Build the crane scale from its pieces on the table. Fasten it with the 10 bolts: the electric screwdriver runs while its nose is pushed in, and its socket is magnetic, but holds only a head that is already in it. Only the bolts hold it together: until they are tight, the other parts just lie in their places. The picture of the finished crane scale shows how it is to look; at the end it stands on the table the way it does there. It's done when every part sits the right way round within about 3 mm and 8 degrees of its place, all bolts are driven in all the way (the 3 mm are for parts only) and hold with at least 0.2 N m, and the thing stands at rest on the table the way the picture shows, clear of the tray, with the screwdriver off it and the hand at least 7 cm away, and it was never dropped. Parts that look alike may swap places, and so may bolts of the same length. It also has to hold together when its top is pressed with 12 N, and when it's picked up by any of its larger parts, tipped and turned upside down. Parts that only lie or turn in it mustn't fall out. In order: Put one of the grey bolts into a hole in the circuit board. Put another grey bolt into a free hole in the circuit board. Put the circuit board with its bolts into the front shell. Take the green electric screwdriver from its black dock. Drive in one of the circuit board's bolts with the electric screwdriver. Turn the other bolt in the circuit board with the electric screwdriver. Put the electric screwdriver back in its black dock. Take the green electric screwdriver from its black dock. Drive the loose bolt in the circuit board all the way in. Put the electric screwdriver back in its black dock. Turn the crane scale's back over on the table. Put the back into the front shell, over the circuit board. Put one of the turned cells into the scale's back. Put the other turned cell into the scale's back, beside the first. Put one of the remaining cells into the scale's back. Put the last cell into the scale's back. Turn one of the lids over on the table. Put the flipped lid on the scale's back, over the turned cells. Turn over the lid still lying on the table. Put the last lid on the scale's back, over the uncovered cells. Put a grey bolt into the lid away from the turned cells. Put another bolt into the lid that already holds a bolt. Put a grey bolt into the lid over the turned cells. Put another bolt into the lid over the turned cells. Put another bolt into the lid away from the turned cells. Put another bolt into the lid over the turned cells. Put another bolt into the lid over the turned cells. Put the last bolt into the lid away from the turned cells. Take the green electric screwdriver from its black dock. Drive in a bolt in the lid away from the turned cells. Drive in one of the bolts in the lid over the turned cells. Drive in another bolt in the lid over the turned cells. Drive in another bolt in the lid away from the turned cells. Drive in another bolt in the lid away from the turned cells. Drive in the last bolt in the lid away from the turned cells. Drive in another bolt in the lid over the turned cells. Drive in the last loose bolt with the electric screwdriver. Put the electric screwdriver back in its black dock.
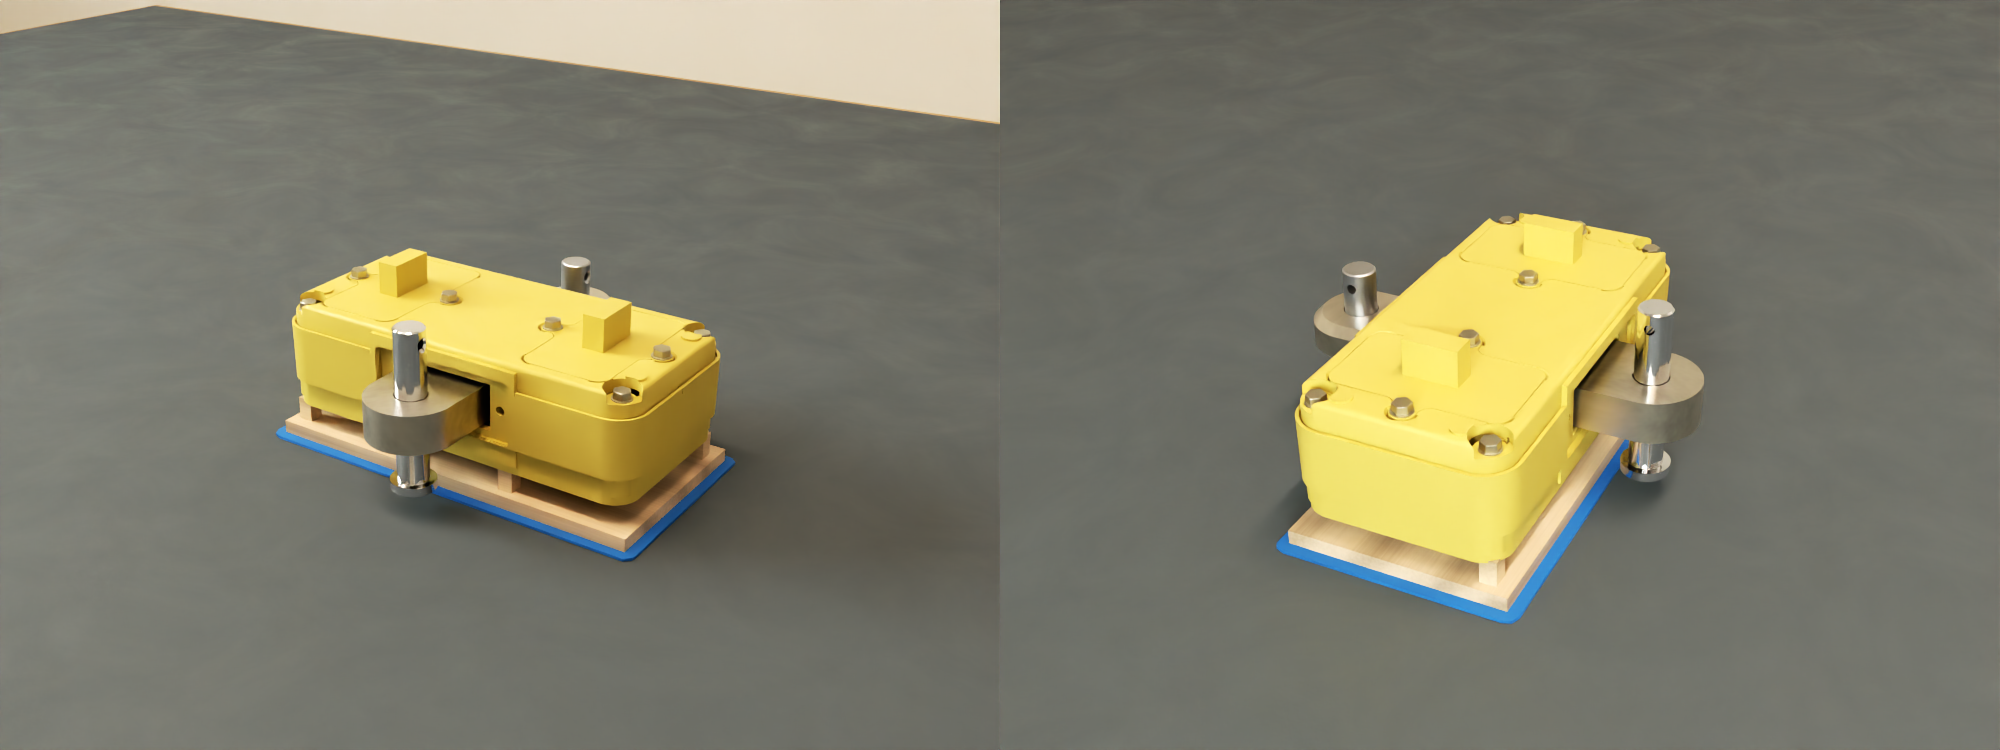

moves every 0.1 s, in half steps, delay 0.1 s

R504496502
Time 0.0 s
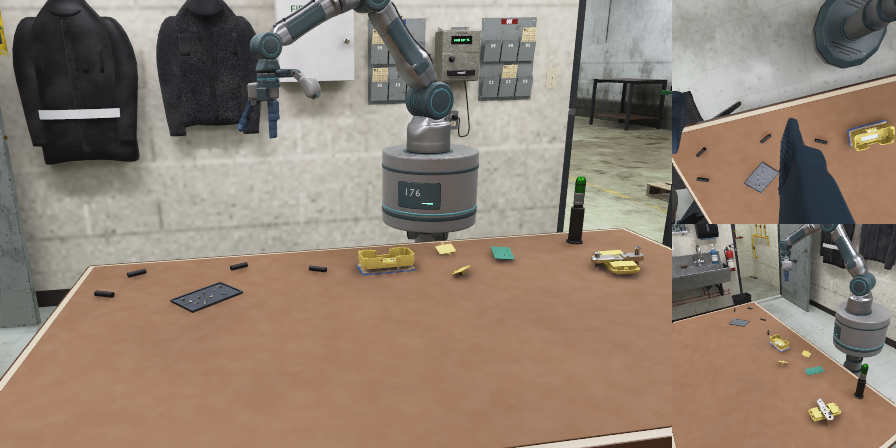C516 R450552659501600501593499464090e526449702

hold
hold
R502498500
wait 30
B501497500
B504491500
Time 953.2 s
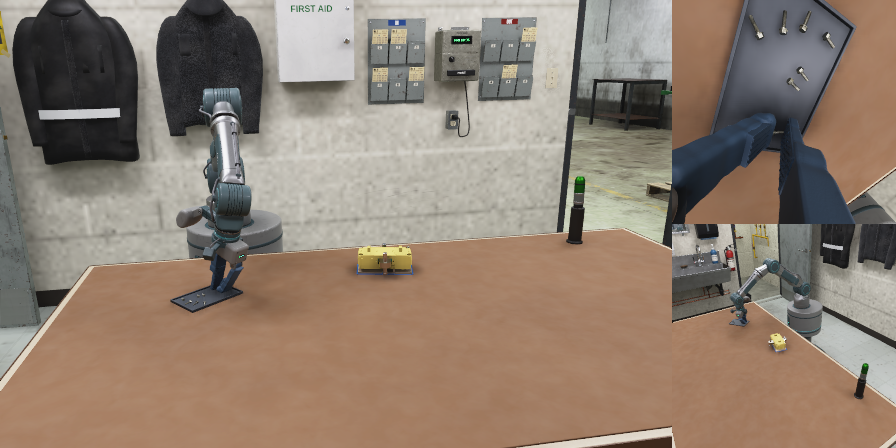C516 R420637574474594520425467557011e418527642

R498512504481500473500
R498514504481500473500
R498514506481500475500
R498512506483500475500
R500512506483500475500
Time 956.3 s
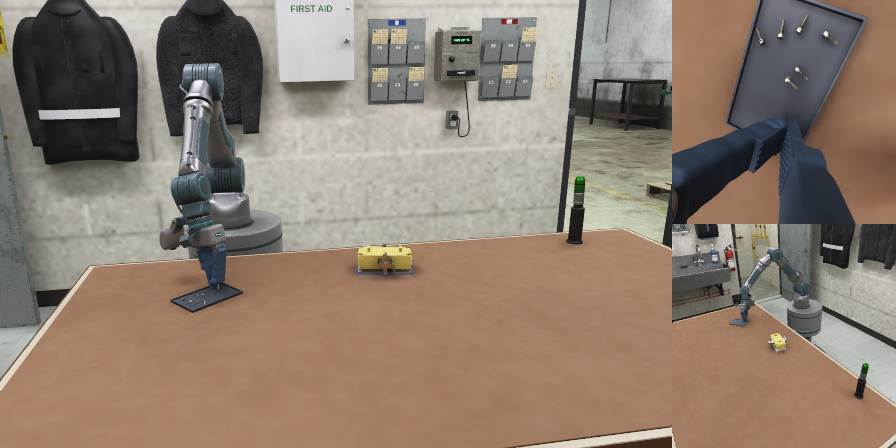C516 R420636574521597485423526558000e403511656

R498496502502500502500
R498496502502500502500
R498496502502500502500
R498494504
R496494504500500502500
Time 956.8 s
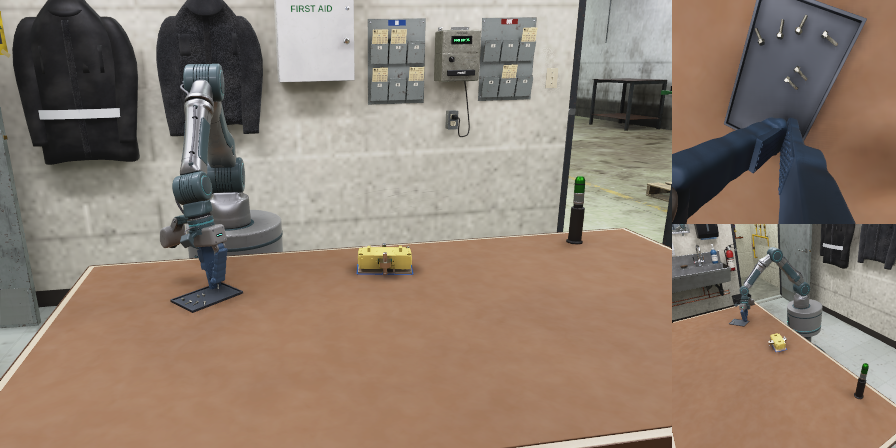C516 R420636574518597487422523559000e404511656

R496494506
R496496506500500502500
R496494506502500502500
R496490504506500506500
R498486502507500510509
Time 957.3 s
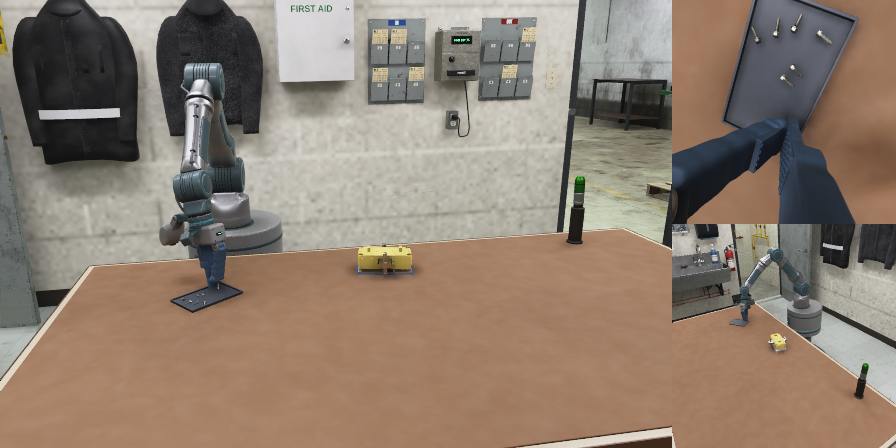C516 R419635575516598488422520559000e404511657

R500482502511500515500
R498478502513500517500
R496482502515506521500
R492490500515512525508
R490494497518524541500
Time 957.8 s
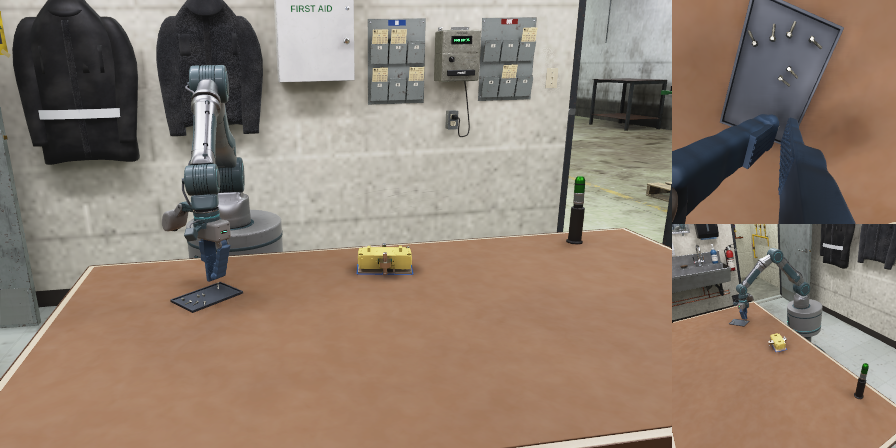C516 R418631575501600499422501562016e408512655

R486490497519534559500
R488488499510538575500
R488486501496538582500
R492486506478534583500
R494488506462526582500
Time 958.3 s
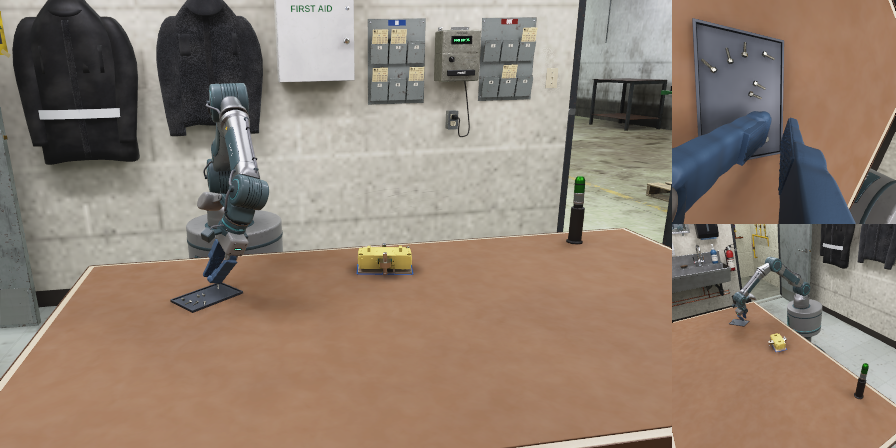C516 R415628574447584513458460582016e422525645

R496492508448518577500
R496496508438510571500
R498500508441502559500
R502504506450498545500
R502506504467498528500
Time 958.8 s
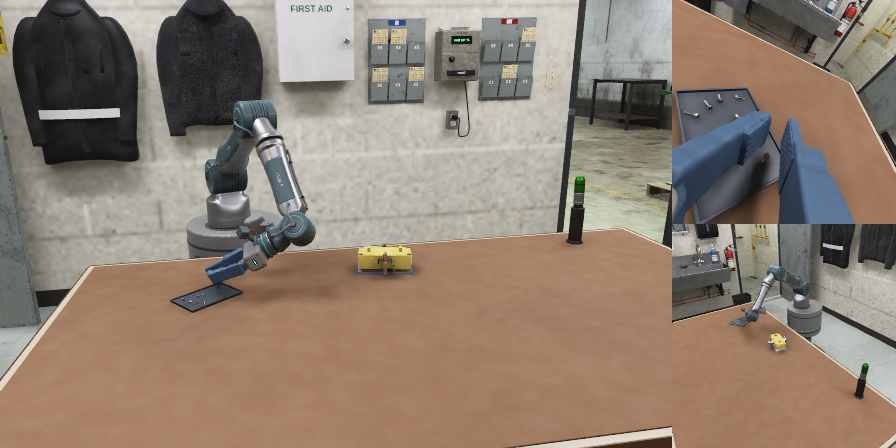C516 R415627575408539492487489599016e440536643

R502506504483498515500
hold
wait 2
R498498502
hold
hold
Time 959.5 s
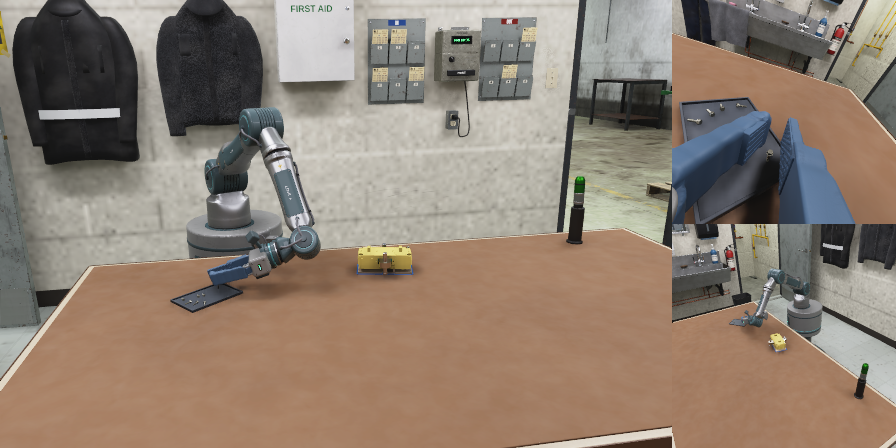C516 R415629576405528487486499599016e444542642

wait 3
R500498502500500500496
R500502500
R502506500
R500508498
R500506498
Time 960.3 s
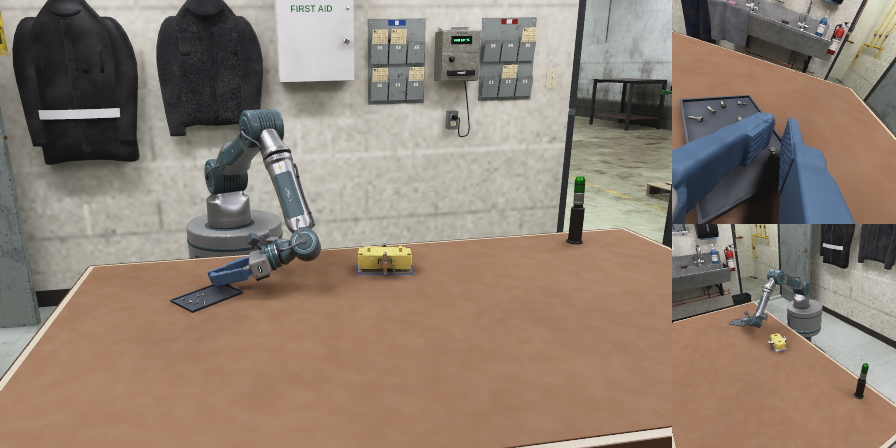C516 R415630575405528487486499599012e445543641

R500504500
R502502502
R500500502498500500500
hold
hold
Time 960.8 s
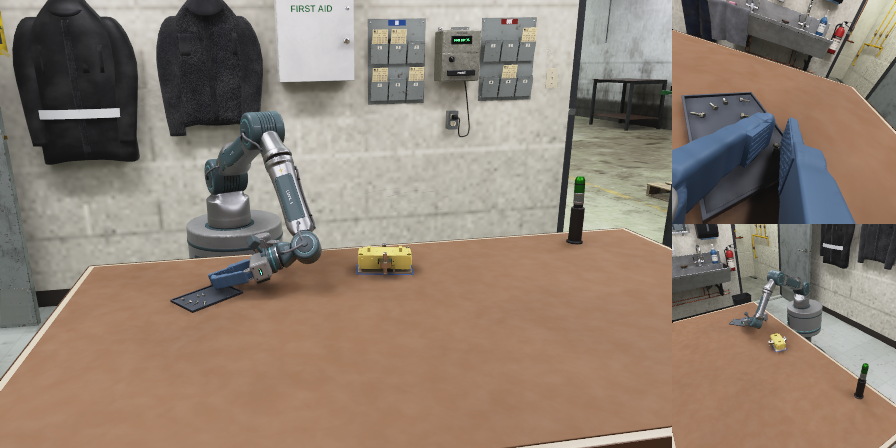C516 R416631575405528487486500599012e445544640

R500498504500500498497
R500498504500500498506
hold
hold
R498498502500500500492
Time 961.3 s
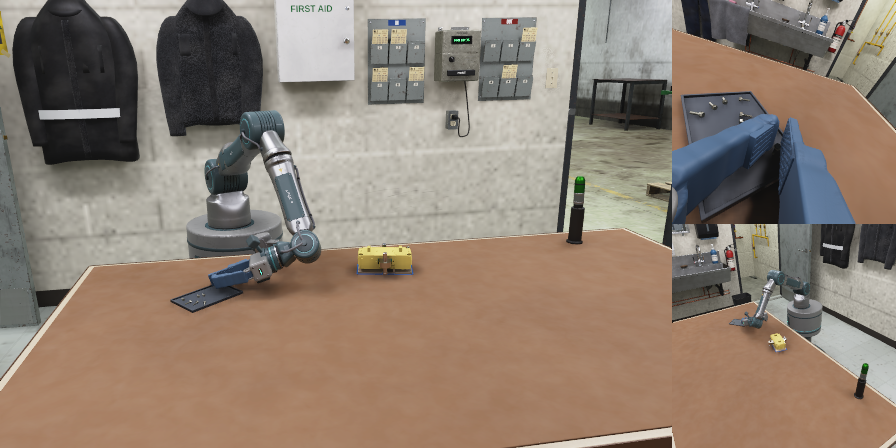C516 R416632575405529487486500599008e445544641

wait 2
R500496502
hold
R500494502
R498492502
R498484504
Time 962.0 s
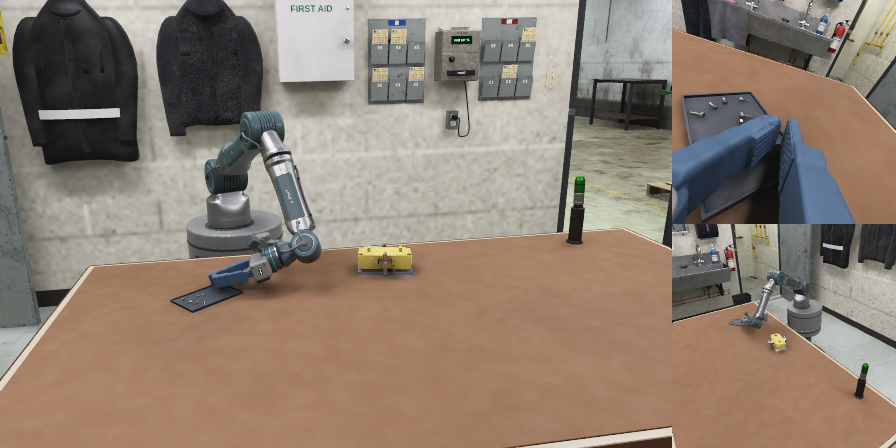C516 R416631575405529487486500599006e445544641

R498474504
R498470504
R498476502
R498486502
hold
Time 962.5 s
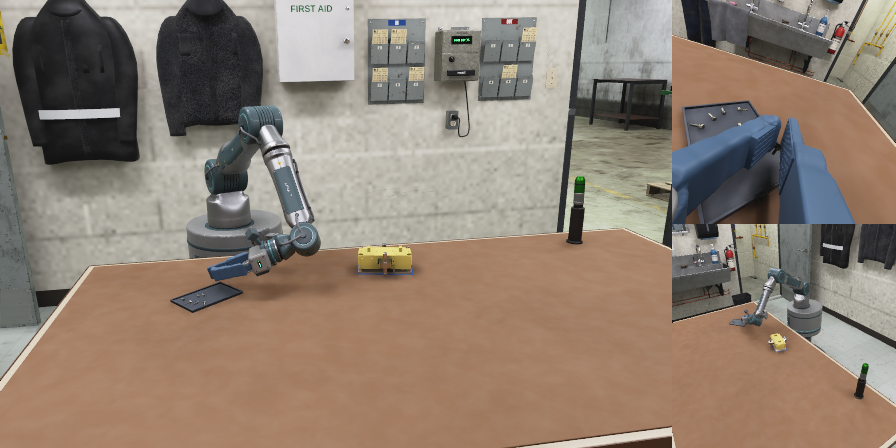C516 R415626575405529487486500599006e444540642

hold
hold
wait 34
R500492502
R500480502
R504460504
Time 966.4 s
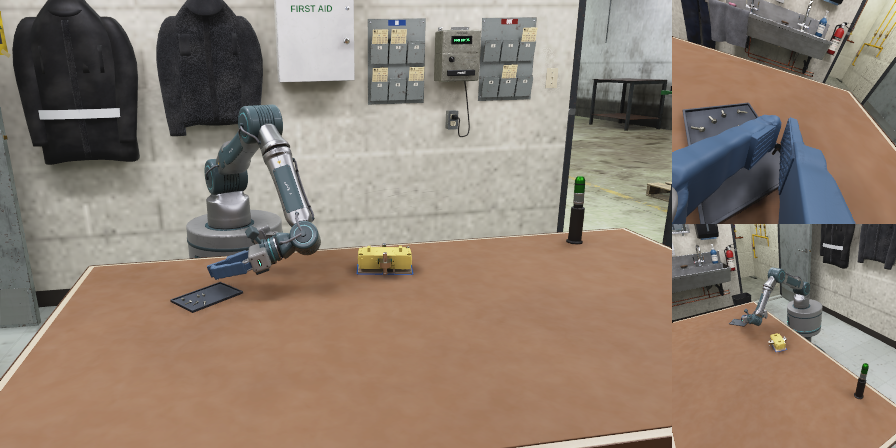C516 R415625575405529487486500599006e444540642

R508438504
R520430505500496500500
R540440506500490502500
R564458509500482504500
R585476512502476504500
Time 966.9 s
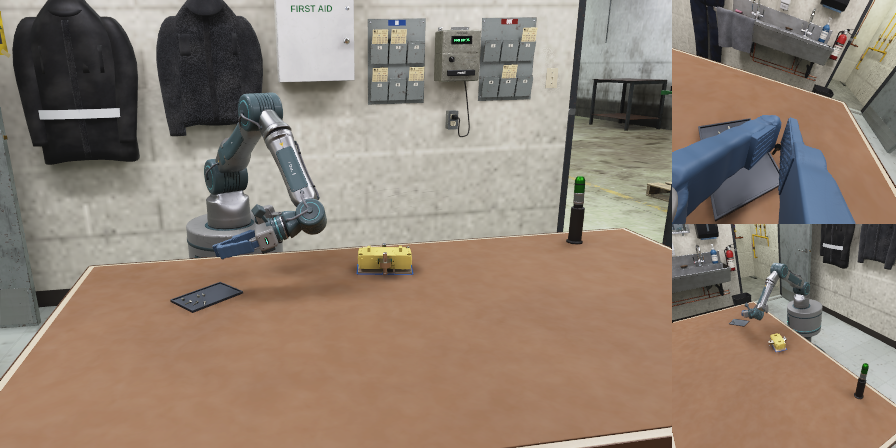C516 R422611576406529482481499598006e444532648

R597488517504474502500
R601496517504472502500
R603500517502472502500
R603500515502472500500
R605496515504470500500
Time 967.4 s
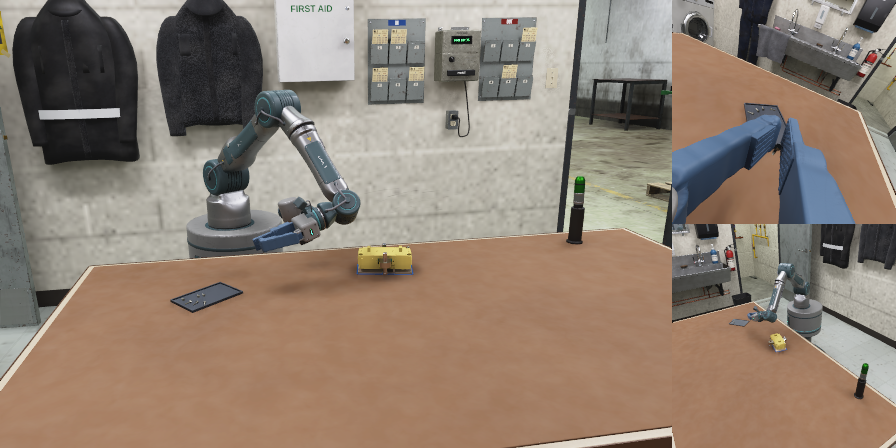C516 R448610580412527461458496591006e455531658

R605494513504470502500
R605494515502470502500
R607498515502472502500
R607500517502472502500
R605500517502472504500
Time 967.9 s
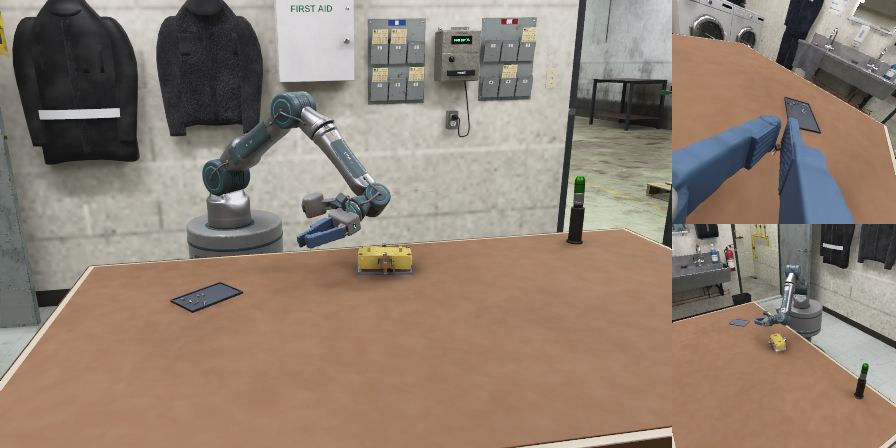C516 R476609583425527440436492577006e465532667

R603498515502470504500
R605498513500470504500
R606498511500470506500
R604500511500472506500
R603496515500472506500
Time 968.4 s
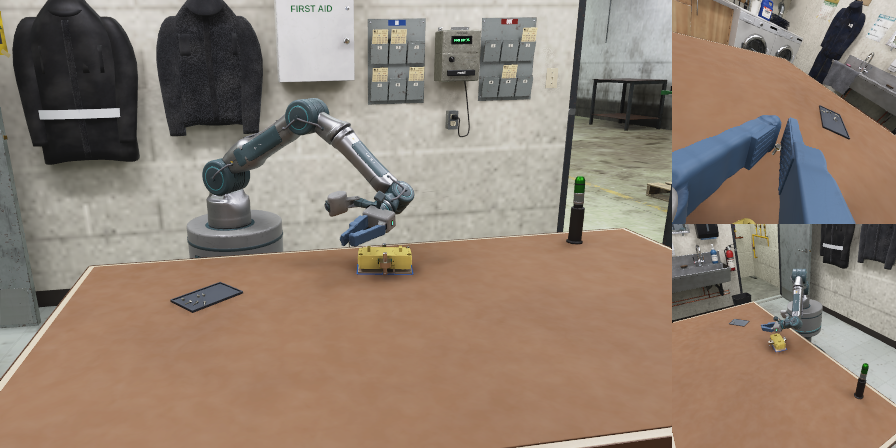C516 R504610586441525423419488558006e475538675

R605494519498470506500
R607494521498470506500
R609498520500470506500
R601502515500472506500
R585504514500476504500
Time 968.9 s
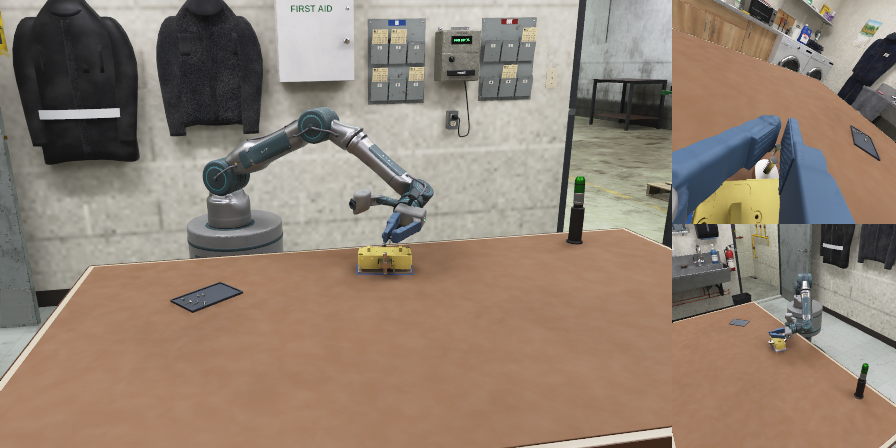C516 R533610591461522411408483536006e483545681

R562506511498482502500
R536508508498488502500
R514510505
hold
R500498502
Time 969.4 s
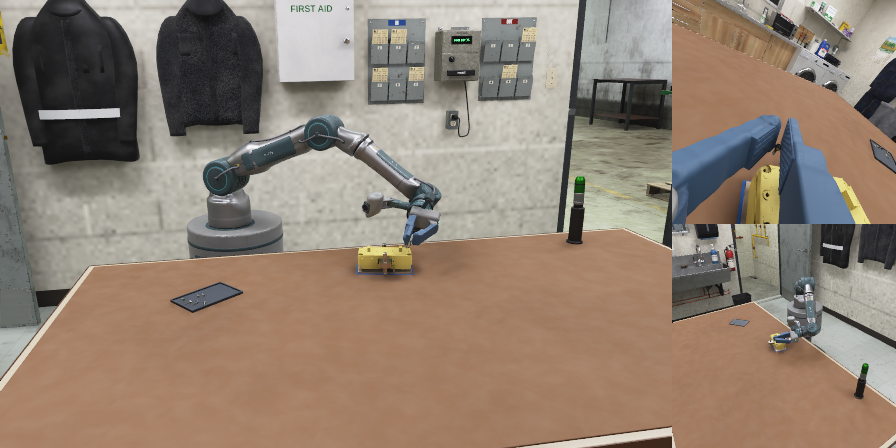C516 R544613593471520407405481526006e487551684

R498496500
hold
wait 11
R498498502
R498502502
R500506504
